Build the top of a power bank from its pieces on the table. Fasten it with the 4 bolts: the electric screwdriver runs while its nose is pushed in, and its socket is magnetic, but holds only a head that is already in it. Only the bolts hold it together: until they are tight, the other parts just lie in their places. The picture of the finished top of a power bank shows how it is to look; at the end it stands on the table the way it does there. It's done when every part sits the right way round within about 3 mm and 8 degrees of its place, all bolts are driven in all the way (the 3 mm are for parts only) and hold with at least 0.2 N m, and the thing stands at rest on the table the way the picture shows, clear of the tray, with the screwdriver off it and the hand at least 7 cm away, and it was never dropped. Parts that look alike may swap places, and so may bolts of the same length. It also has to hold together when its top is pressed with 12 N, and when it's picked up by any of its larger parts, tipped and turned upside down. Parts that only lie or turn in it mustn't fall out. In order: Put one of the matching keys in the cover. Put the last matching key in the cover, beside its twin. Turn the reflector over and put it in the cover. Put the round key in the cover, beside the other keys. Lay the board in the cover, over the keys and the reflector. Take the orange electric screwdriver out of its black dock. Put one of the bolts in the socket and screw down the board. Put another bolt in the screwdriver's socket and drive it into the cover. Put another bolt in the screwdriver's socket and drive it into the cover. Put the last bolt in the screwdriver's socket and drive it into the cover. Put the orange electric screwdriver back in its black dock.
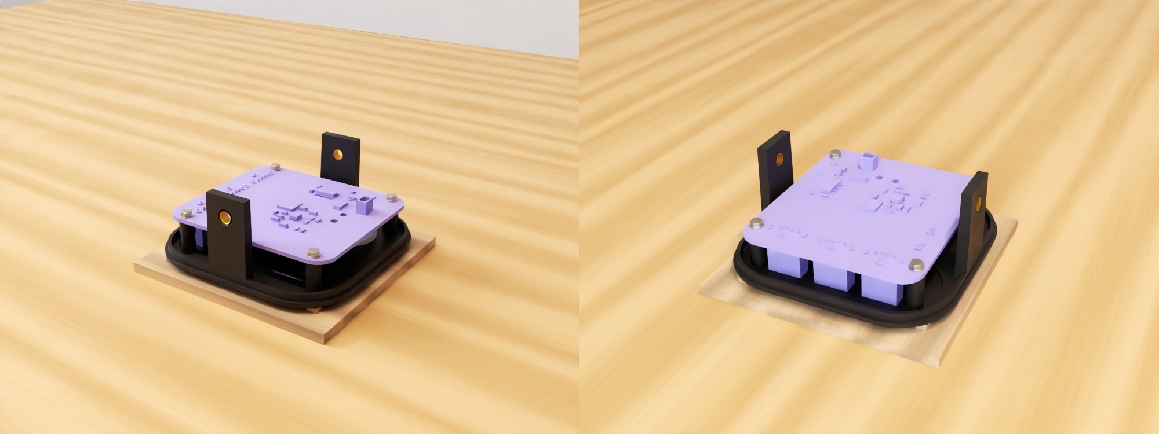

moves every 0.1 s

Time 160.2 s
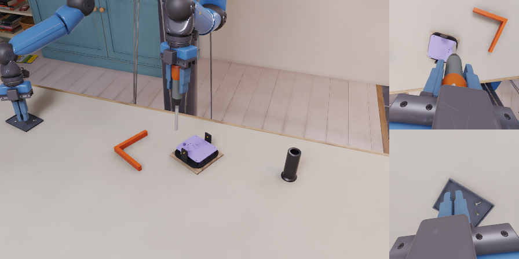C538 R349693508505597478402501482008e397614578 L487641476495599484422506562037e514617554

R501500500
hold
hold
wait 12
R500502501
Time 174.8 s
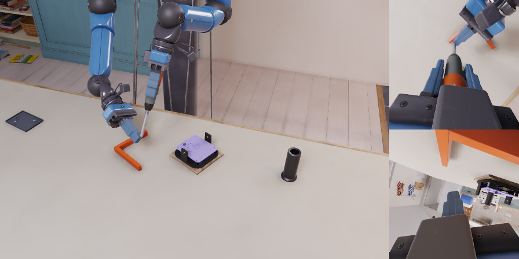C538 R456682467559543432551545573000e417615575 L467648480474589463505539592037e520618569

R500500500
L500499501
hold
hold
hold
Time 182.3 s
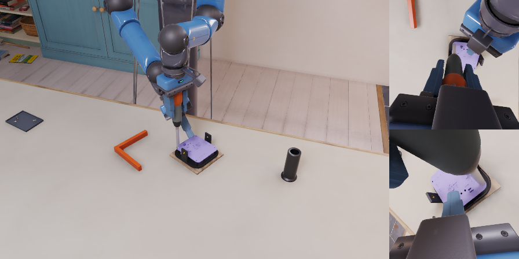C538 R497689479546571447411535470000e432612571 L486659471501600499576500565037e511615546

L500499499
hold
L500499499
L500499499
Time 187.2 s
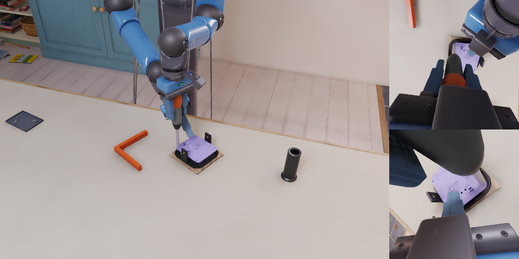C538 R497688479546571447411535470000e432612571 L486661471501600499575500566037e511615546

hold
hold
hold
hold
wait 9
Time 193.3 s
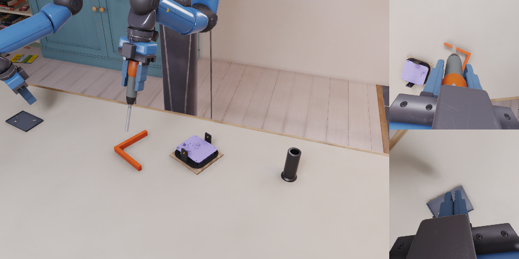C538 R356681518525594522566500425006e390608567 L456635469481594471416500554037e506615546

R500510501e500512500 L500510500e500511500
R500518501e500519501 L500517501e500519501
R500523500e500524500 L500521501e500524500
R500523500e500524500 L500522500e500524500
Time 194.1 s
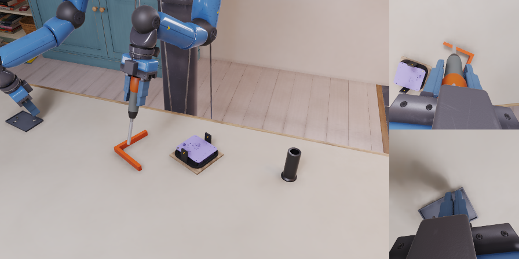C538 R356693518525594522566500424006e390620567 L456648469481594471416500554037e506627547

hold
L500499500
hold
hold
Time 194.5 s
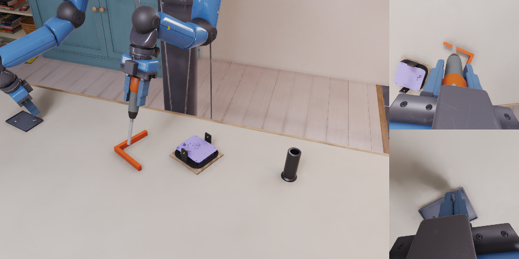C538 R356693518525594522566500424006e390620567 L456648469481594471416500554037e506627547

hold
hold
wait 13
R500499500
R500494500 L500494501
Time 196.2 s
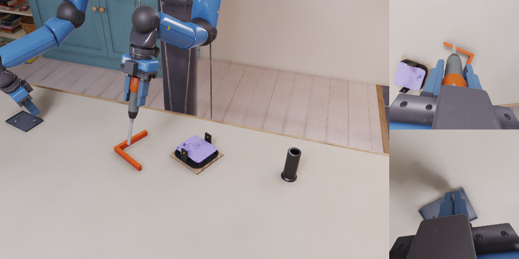C538 R356693518525594522566500424006e390620567 L456648469481594471416500554037e506627547

R500486500e500489501 L500485501e500489500
R500480501e500479500 L500478500e500479500
R500477501e500474500 L500476500e501474501
R501479501e500477500 L501478501e501477501
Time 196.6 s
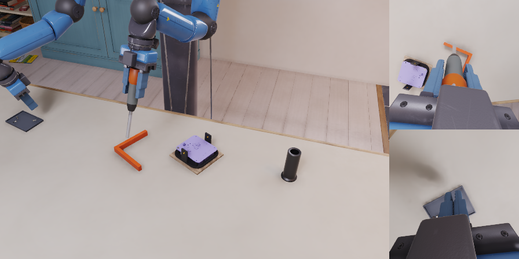C538 R356685518525594522566500424006e390614567 L456640469481594471416500554037e506620546

R501484501e500483500 L500484501e501483502
L500492500
R500499500
hold
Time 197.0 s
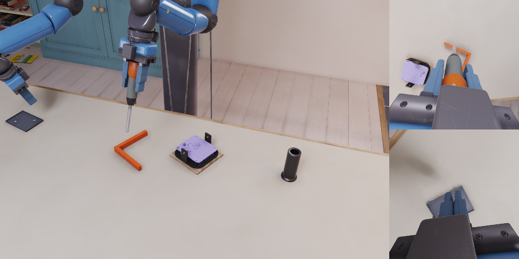C538 R356681518525594522566500424006e390609567 L456636469481594471416500554037e506616546

hold
hold
hold
B500497500
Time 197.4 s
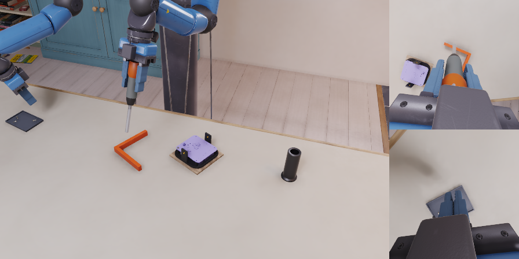C538 R356681518525594522566500424006e390609567 L456636469481594471416500554037e506616546

L500499501 B500487500
B499474500
L496498502499500499500 B499465500
B499461500
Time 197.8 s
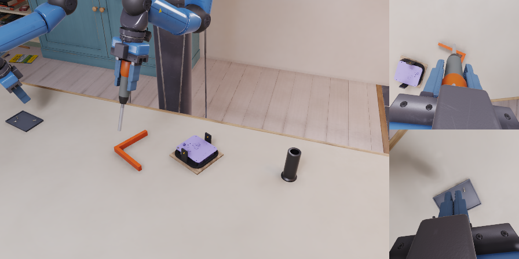C538 R348681521524594522566501425006e381609570 L448636471481594471416499554037e497616550

B499463500
B499472500
B500486500
hold
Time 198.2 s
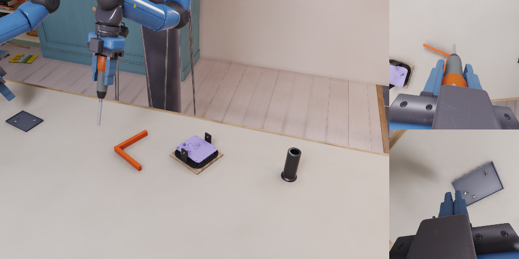C538 R334682526526594522565499424006e369609574 L433636477482594470416501554037e485616554

hold
hold
hold
hold
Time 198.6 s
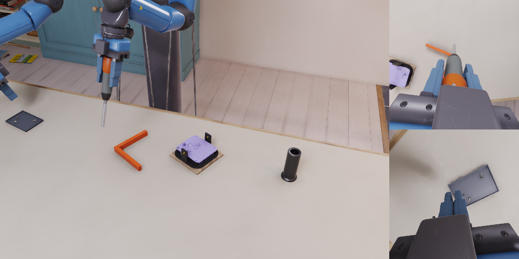C538 R337681525525594522566501425006e370609574 L437636475481594471416500554037e486616554

hold
hold
hold
hold
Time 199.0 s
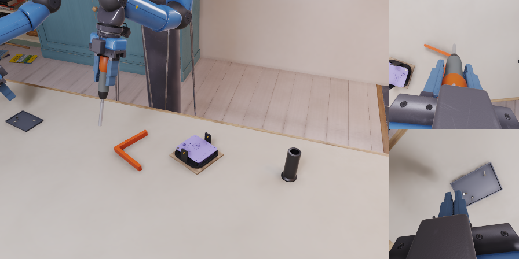C538 R335681526525594522565500424006e370609574 L435636476482594470416501554037e485616554

hold
hold
hold
hold
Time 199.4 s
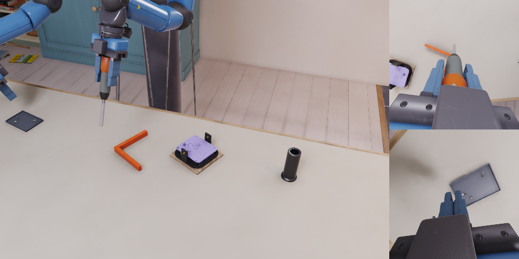C538 R336681525525594522566500424006e370609574 L435636476481594470416500554037e486616554

hold
hold
hold
hold
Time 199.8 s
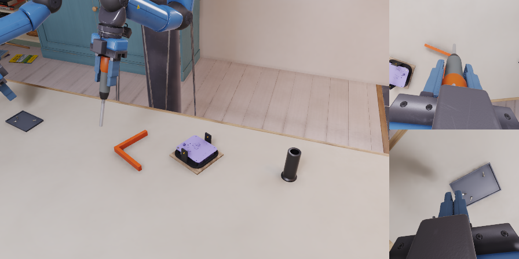C538 R336681525525594522566500424006e370609574 L435636476481594471416500554037e485616554

hold
hold
hold
hold
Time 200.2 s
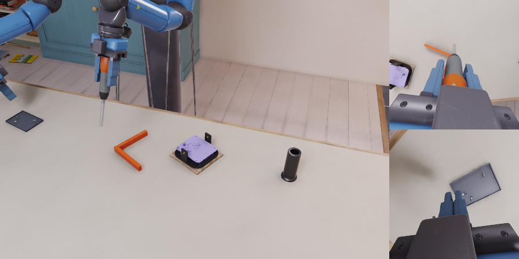C538 R335681525525594522566500424006e370609574 L435636476482594470416500554037e486616554

R502500500
R506503498
R512507496
R522513493500499500500
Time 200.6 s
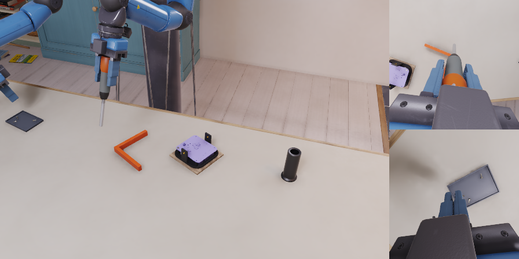C538 R338683524525594522566500424006e371610574 L435636476481594470416500554037e486616554

R530518490
R533520490500499500500
R532518491500499500500
R524513493499499500500
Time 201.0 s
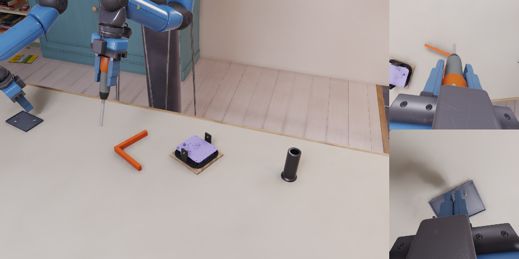C538 R352691520524594523567501426006e376610572 L435636476482594470416500554037e485616554

R515508495
R507504497
hold
R499499500500500500500
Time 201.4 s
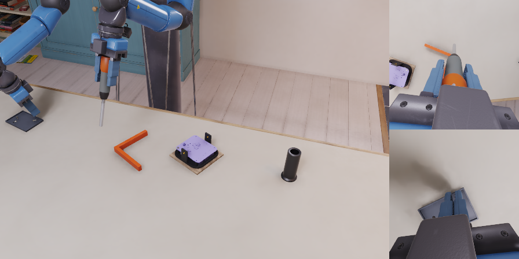C538 R356694519524594522567500426006e377610572 L435636476481594470416500554037e486616554

hold
hold
hold
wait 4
R501502500
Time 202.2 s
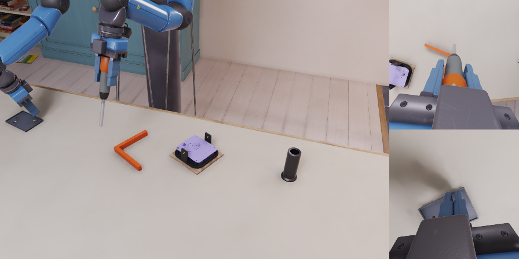C538 R356694519524594522567500426006e377610572 L435636476481594470416500554037e486616554

R501506500
R501510500
R501511500
R501510500
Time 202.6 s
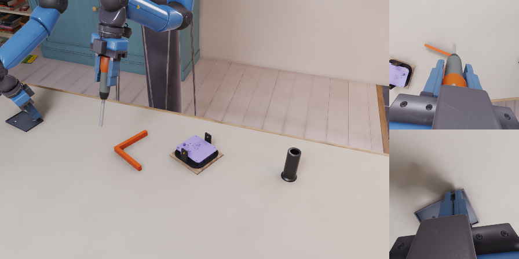C538 R356698518524594523567500426006e376609570 L435636476481594470416500554037e486616554

R500507500
hold
hold
R500500501500500500497
hold
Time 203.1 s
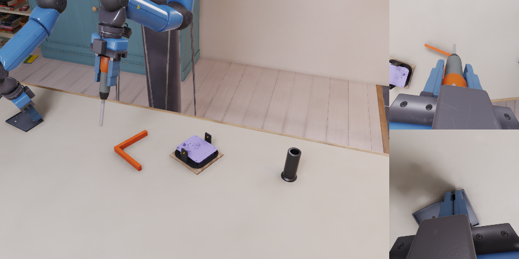C538 R356699518524594523567500426006e375609569 L435636476481594470416500554037e486616554

hold
hold
hold
hold
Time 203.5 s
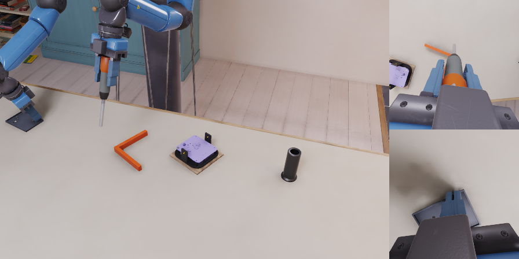C538 R356699518524594523567500426002e375609569 L435636476481594470416500554037e486616554

hold
R500500500500500500497
hold
hold
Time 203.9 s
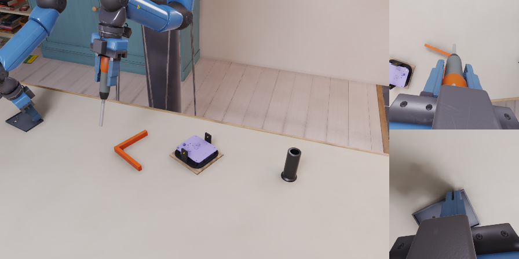C538 R356699518524594523567500426002e375609569 L435636476481594470416500554037e486616554

R500499501500500500504
hold
hold
R501496500 L502497506500503502500
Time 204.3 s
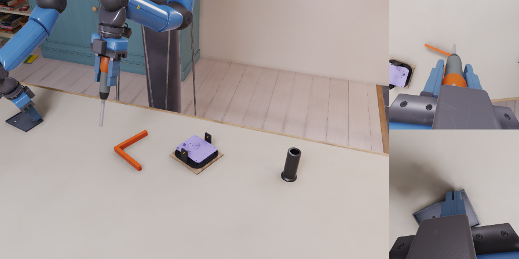C538 R356699518524594523567500426002e375609569 L435636476481594471416500555037e486616554

R500492500499499501500 L504495513501506505500
R498486499497498506500 L508492520502510508500
R496482498494496513500 L511489526502514511500
R495484494489492523500 L510489523502512510500
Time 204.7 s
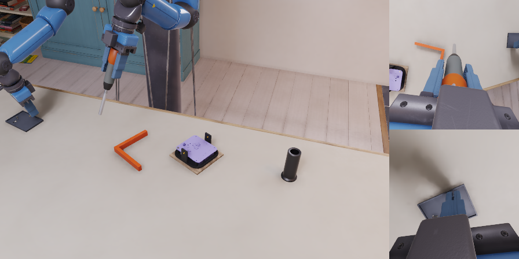C538 R355694518514597519570504428002e380612576 L438633484467591477425490566037e491618560

R494488488484487531500 L507491517501508507500
R498488478480483533500 L504495509501505504500
R504486470477479532500
R515482464476476528500 L499500500500500500500
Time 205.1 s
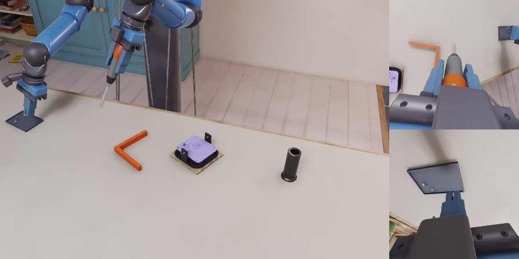C538 R355687507463591483581523446002e392618592 L440631488459589481432484571037e493618563

R526478462477475524500 L499499500
R535476464479475519500
R542477467481475514500
R546478471484476511500
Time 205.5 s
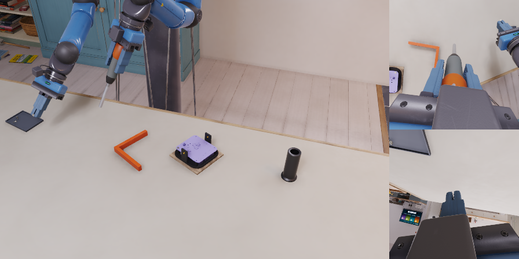C538 R370677492455569443589533469002e395619603 L440631488459589481432484571037e493618563

R548481475486477510500
R552484477487478508500
R555488481489478506500
R557493487491477505500
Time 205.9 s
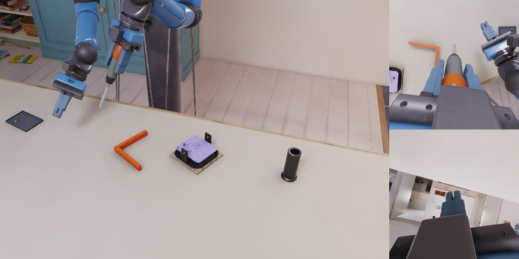C538 R392671483470552420591540492002e395619606 L440631488459589481432484571037e493618563

R557497492492477504500
R556501495493478503500
R552505498495479502500
R540505499497484501500
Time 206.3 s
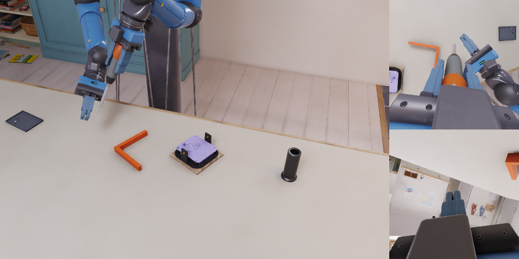C538 R415672481494544410588545516002e395619606 L440631488459589481432484571037e493618563

R527504500498489500500
R515503500499494500500
hold
hold
hold
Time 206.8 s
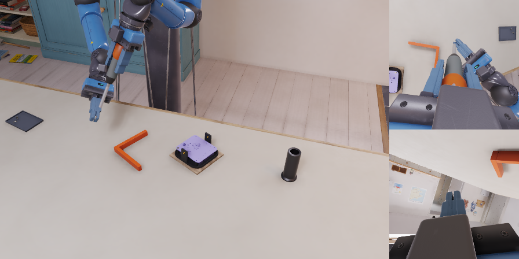C538 R420673480501543410586545522002e395619605 L440631488459589481432484571037e493618563

hold
B500501500
B500509500
B500522500
R503500500 B501535499
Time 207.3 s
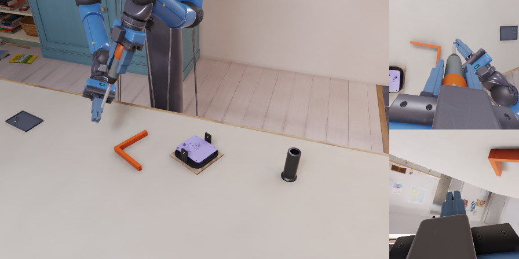C538 R423673480501543410587545522002e400619603 L443631487460589481432485571037e497618562

B501543500
B501548500
B501549500
B501545499
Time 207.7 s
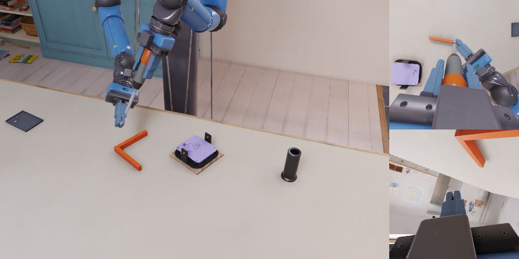C538 R444673472500543410586546522002e419619597 L464631480458589481432484571037e517618555

B501537500
B501527500
B500515500
hold
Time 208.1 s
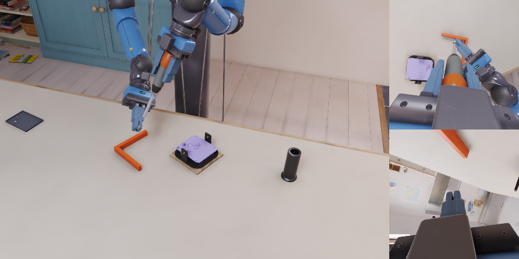C538 R456673468500543410586546522002e431619593 L476631476458589481432483571037e528618551

hold
hold
hold
hold
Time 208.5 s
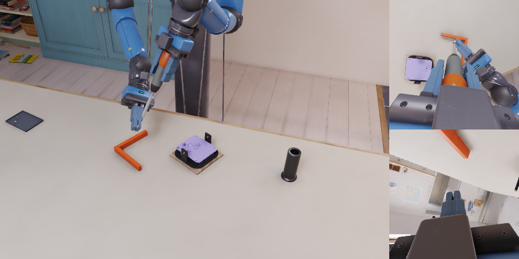C538 R455673469501543410586545522002e430619593 L474631476459589481432484571037e528618551

hold
hold
hold
hold
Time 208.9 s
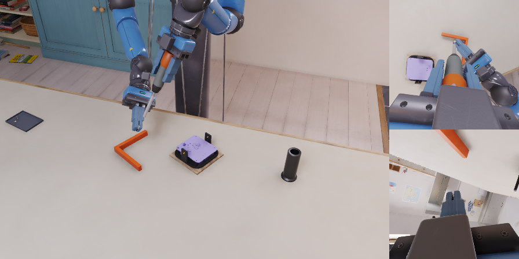C538 R456673468501543410586545522002e431619593 L475631476459589481432484571037e528618551

hold
hold
hold
hold
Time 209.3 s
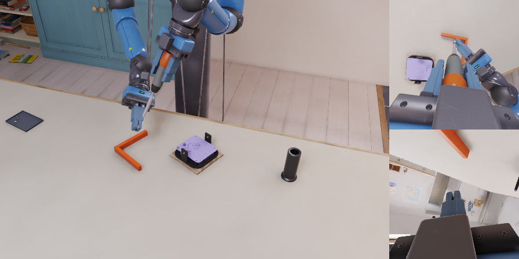C538 R455673469501543410586545522002e430619593 L475631476459589481432484571037e528618551

hold
hold
hold
hold
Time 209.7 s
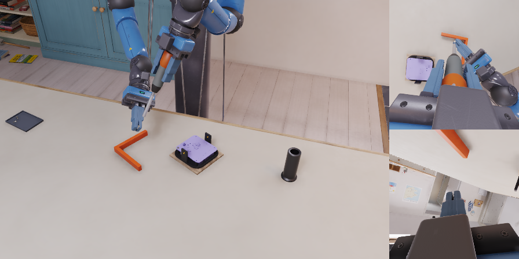C538 R455673469501543410586545522002e430619593 L475631476459589481432484571037e528618551

hold
hold
hold
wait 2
L499500500
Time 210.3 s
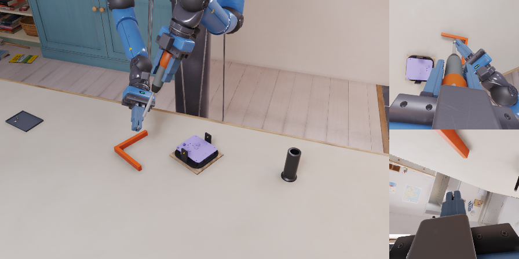C538 R455673469501543410586545522002e430619593 L475631476459589481432484571037e528618551

L498503499
L497506499
L496509499
L496509499
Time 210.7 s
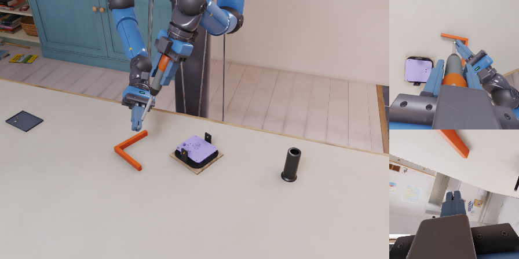C538 R455673469501543410586545522002e430619593 L474634476459589481432484571037e528618551

L497507499
L498503499
hold
hold
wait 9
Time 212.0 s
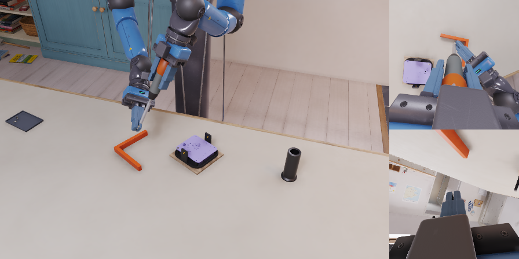C538 R455673469501543410586545522002e430619593 L473636475459589481432484571037e528618552

L499500500
L498502500
L497503500
L497504500500501500500
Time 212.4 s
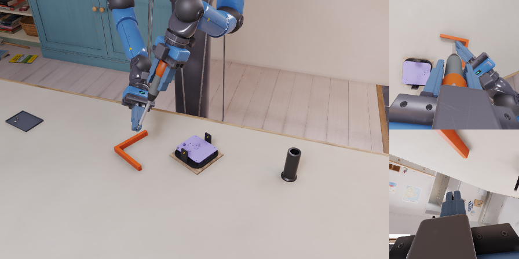C538 R455673469501543410586545522002e430619593 L472638475459589481432484571037e528618552

L497503499497508499500
L498501499492516497500
L499500500487526494500
L500499501484534492500
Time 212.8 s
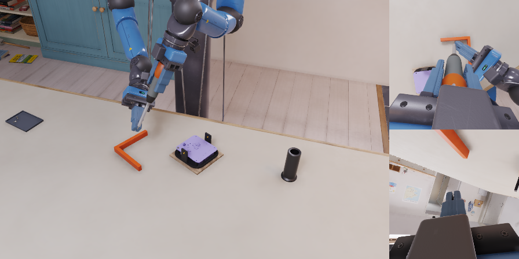C538 R455673468500543410586545522002e430619593 L471639475459589481457499590037e528618551

L500499501491519496500
L500499501502495501500
L500499500511477505500
L500499500517465508500
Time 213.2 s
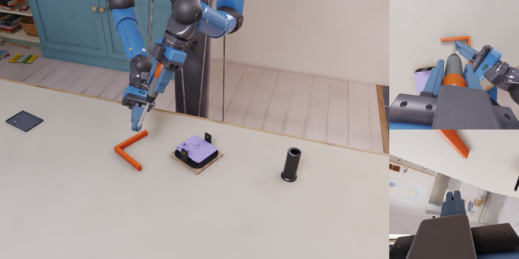C538 R455673469501543410586545522002e430619593 L471639475459589481445493583037e528618551

L501500500519460509500
L500500501519460509500
L500500501517463508500
L500499501515468507500
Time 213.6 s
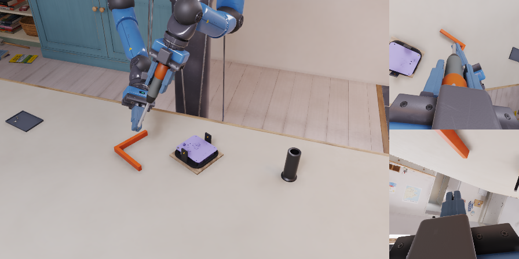C538 R455673468501543410586545522002e430619593 L471639474459589481412467535037e528618552

L500499501510480505500
R500499500500500500490 L500499501504492502500
hold
hold
